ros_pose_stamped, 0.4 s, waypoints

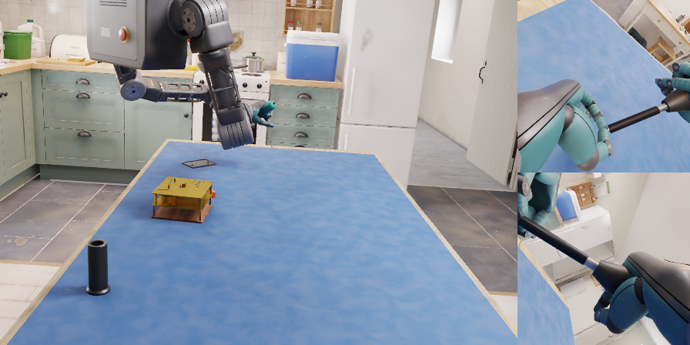R 571 -18 185, 76 -29 -58, 64 47 61, 0, tips 14 33 123, 19 39 121, 6 42 77, -10 38 74. L 518 113 130, -54 -72 -43, -82 33 46, 0, tips 18 -38 106, 20 -52 108, 6 -45 63, -10 -43 56. Base. Camera -886 -1397 567, 69 67 -28, 71 -70 6
right_pose: {position: {x: 0.5707, y: -0.0181, z: 0.1848}, orientation: {x: 0.506, y: 0.730, z: 0.108, w: 0.447}}
right_gripper: {position: 0.0000}
right_thumb: {thumb_x: 0.0138, thumb_y: 0.0330, thumb_z: 0.1228}
right_index: {index_x: 0.0188, index_y: 0.0389, index_z: 0.1210}
right_middle: {middle_x: 0.0061, middle_y: 0.0417, middle_z: 0.0767}
right_ring: {ring_x: -0.0096, ring_y: 0.0380, ring_z: 0.0740}
left_pose: {position: {x: 0.5178, y: 0.1134, z: 0.1299}, orientation: {x: 0.569, y: -0.627, z: 0.103, w: 0.522}}
left_gripper: {position: 0.0000}
left_thumb: {thumb_x: 0.0182, thumb_y: -0.0381, thumb_z: 0.1060}
left_index: {index_x: 0.0195, index_y: -0.0517, index_z: 0.1076}
left_middle: {middle_x: 0.0064, middle_y: -0.0450, middle_z: 0.0633}
left_ring: {ring_x: -0.0102, ring_y: -0.0428, ring_z: 0.0564}
base: {forward: 0.0000, left: 0.0000, turn_left: 0.000}

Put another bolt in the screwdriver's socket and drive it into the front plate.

right_pose: {position: {x: 0.5707, y: -0.0181, z: 0.1858}, orientation: {x: 0.506, y: 0.731, z: 0.108, w: 0.445}}
right_thumb: {thumb_x: 0.0301, thumb_y: 0.0702, thumb_z: 0.1036}
right_index: {index_x: 0.0248, index_y: 0.0144, index_z: 0.1035}
right_middle: {middle_x: 0.0065, middle_y: 0.0424, middle_z: 0.0719}
right_ring: {ring_x: -0.0098, ring_y: 0.0403, ring_z: 0.0661}
left_pose: {position: {x: 0.5171, y: 0.1142, z: 0.1287}, orientation: {x: 0.569, y: -0.627, z: 0.103, w: 0.522}}
left_thumb: {thumb_x: 0.0186, thumb_y: -0.0421, thumb_z: 0.1039}
left_index: {index_x: 0.0201, index_y: -0.0480, index_z: 0.1053}
left_middle: {middle_x: 0.0064, middle_y: -0.0450, middle_z: 0.0632}
left_ring: {ring_x: -0.0101, ring_y: -0.0424, ring_z: 0.0564}
base: {forward: 0.0001, left: 0.0000, turn_left: 0.000}
